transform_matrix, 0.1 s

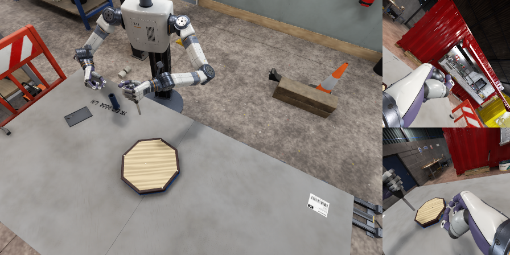R 576 -106 271, 23 84 -49, 97 -22 8, 0, tips 18 39 106, 19 51 108, 7 45 62, -11 43 56, -22 42 51. L 674 50 410, 8 -100 6, -99 -8 -15, 0, tips 36 -63 102, 20 -35 71, 5 -34 71, -9 -29 67, -21 -28 66. Base. Camera 1231 435 1048, -54 -5 -84, -16 99 5
right matrix: 0.040 0.972 0.232 0.576 0.493 -0.221 0.842 -0.106 0.869 0.081 -0.488 0.271; gripper: 0.000; thumb: 0.018 0.039 0.106; index: 0.019 0.051 0.108; middle: 0.007 0.045 0.062; ring: -0.011 0.043 0.056; little: -0.022 0.042 0.051
left matrix: -0.150 -0.986 0.077 0.674 0.043 -0.085 -0.995 0.050 0.988 -0.146 0.055 0.410; gripper: 0.000; thumb: 0.036 -0.063 0.102; index: 0.020 -0.035 0.071; middle: 0.005 -0.034 0.071; ring: -0.009 -0.029 0.067; little: -0.021 -0.028 0.066
base: 0.000 0.000 0.000

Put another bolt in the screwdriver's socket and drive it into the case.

right matrix: 0.040 0.972 0.233 0.576 0.493 -0.222 0.841 -0.105 0.869 0.081 -0.488 0.270; thumb: 0.018 0.042 0.105; index: 0.020 0.048 0.105; middle: 0.007 0.045 0.063; ring: -0.011 0.044 0.055; little: -0.021 0.041 0.052
left matrix: -0.148 -0.986 0.078 0.675 0.037 -0.084 -0.996 0.051 0.988 -0.144 0.049 0.410; thumb: 0.034 -0.066 0.101; index: 0.022 -0.043 0.056; middle: 0.005 -0.045 0.055; ring: -0.010 -0.042 0.056; little: -0.022 -0.040 0.045
base: -0.009 -0.027 0.054
